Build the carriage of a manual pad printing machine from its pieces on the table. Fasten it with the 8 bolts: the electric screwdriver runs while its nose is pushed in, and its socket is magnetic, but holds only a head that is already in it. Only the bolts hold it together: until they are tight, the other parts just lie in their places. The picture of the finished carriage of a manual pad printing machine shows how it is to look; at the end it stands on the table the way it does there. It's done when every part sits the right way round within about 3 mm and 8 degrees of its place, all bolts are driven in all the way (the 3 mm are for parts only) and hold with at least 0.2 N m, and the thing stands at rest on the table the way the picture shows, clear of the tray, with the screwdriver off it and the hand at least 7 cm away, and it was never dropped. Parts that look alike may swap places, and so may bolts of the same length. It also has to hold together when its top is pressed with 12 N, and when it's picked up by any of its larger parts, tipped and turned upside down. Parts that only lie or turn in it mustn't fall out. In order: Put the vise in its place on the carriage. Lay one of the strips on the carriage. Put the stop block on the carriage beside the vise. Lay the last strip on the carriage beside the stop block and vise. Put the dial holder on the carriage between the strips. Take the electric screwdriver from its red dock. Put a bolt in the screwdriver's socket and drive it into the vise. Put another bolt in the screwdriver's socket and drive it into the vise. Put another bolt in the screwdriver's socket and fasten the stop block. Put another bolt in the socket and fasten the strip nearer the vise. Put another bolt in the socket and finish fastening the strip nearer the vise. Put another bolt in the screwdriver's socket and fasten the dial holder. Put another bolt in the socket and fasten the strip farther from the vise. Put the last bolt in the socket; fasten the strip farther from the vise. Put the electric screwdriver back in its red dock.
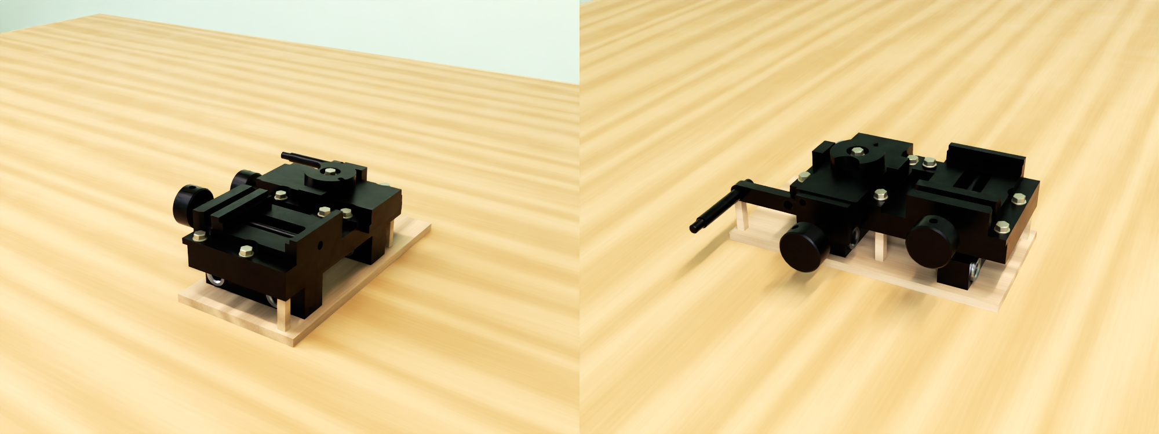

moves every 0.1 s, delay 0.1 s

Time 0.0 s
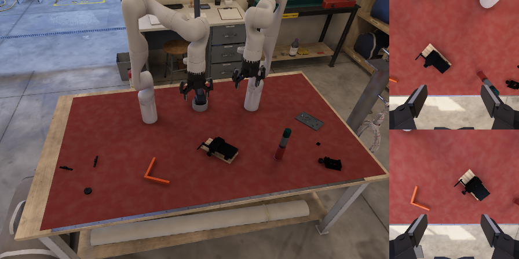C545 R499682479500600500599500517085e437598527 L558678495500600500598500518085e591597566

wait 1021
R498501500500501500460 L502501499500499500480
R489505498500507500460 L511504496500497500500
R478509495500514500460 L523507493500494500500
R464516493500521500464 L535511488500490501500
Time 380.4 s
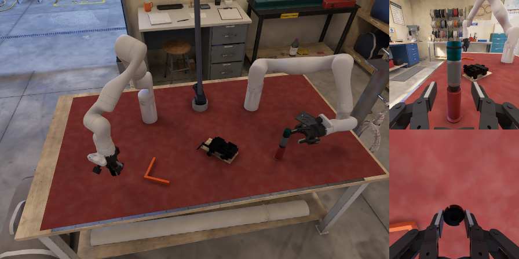C545 R407753432500600499407500536035e439619481 L625737471406500466466499594058e680668529

R552495521500477500500
R553494522501478500500
R553494522501478500500
R552494521500478500500
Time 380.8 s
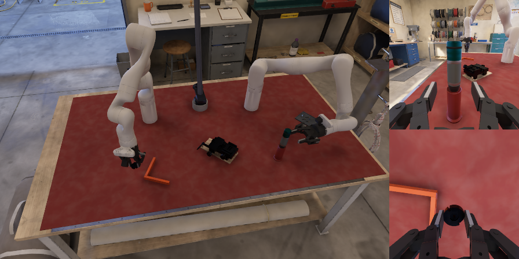C545 R430751441500600499400500503035e447613492 L625737471406500466466499594058e680668529

R552495521500478500500
R553494521500478500500
R552495522501478500500
R552495523501477500500
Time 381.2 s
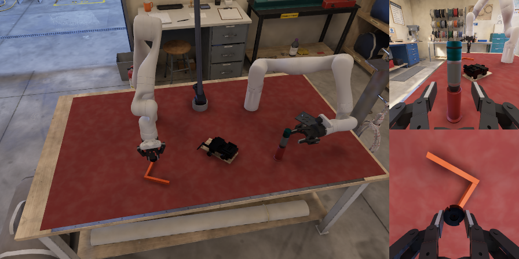C545 R452748450500600499404500471035e453609502 L625737471406500466466499594058e680668529

R552496522500477500500
R552495521500478499500e515497518
R551496521500478499500
R552496521500478500500
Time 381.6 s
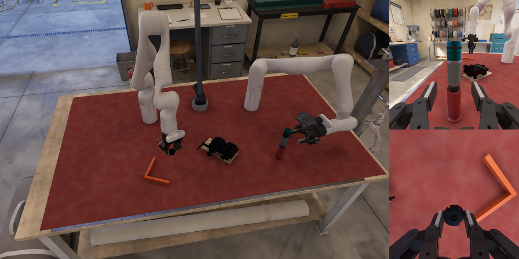C545 R474747459500600499419500441035e459607509 L625737471406500466466499594058e680668528

R552496521500478500500
R551496523500477500500
R550496523500477500500
R550495523500478500500
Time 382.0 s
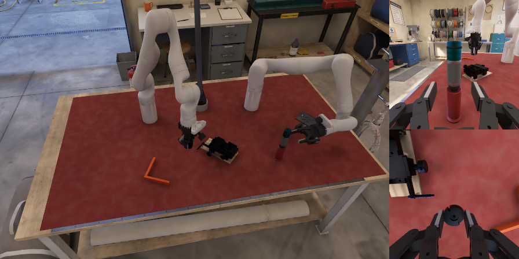C545 R495745469500600499443499418035e465608514 L625737471406500467467499594058e680668528

R550495521500478500500
R550495520500478500500
R549498518500478500500
R546501517501480500500
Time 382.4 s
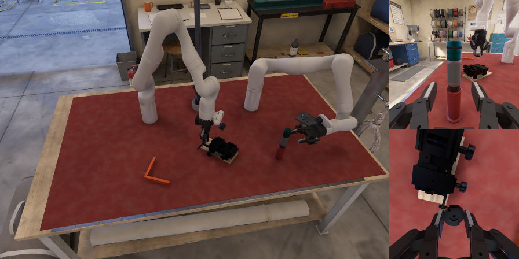C545 R517743477500600499473499404035e472611516 L625737471406500466466499594058e680668528

R535506514501485500500
R522510509500491499500
R510515504500496499500e512507500
R503518501
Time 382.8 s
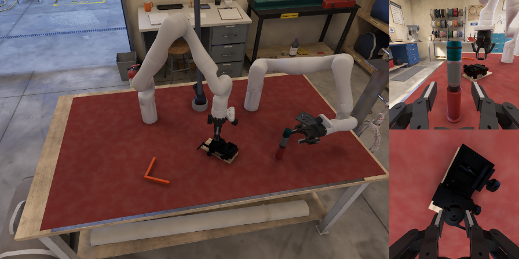C545 R527747481500600499488499401035e479615515 L625737471406500466466499594058e680668528

R500517500
R499513500
hold
hold
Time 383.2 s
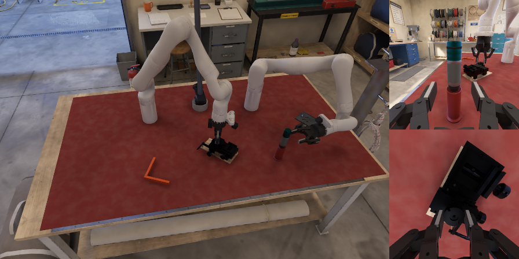C545 R527753481500600500488500401035e482617514 L625737471406500466466499594058e680668529

R500499499
hold
R500500500
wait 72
R500502500
R500503500500499501500
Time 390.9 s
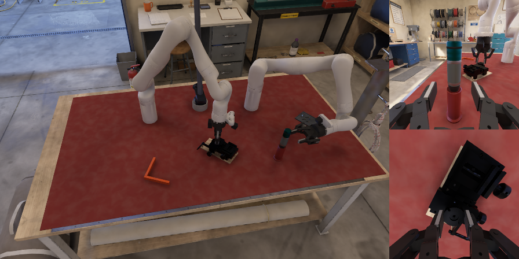C545 R527753481500600499488499401035e482617514 L625737471406500466466499594058e680668529

R500505500
R501504500
R500505501
R500504501
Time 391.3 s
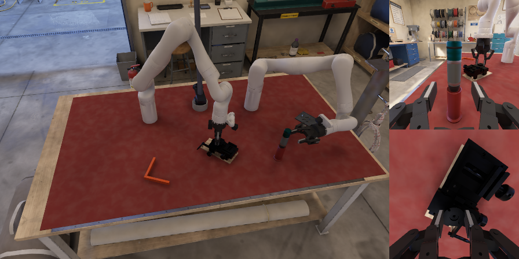C545 R527755481499600500489499401035e483618513 L625737471406500466466499594058e680668529

R500503501
R500502500
R500502500
R499502499
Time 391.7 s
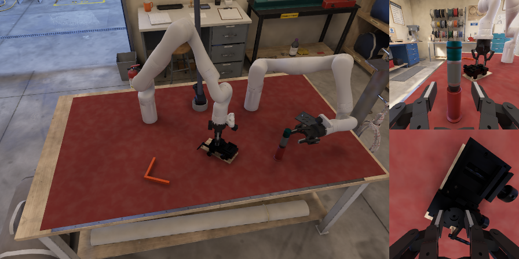C545 R527756482499600500489500401035e484619513 L625737471406500466466499594058e680668529

R500502499
R499502500
R500503500
hold
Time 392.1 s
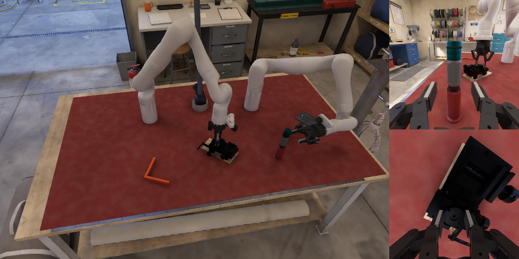C545 R527757481499600499489499401035e484619513 L625737471406500466466499594058e680668529

R500503500
R500500500
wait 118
R500500500500500500515
R500500500500500500507
hold
hold
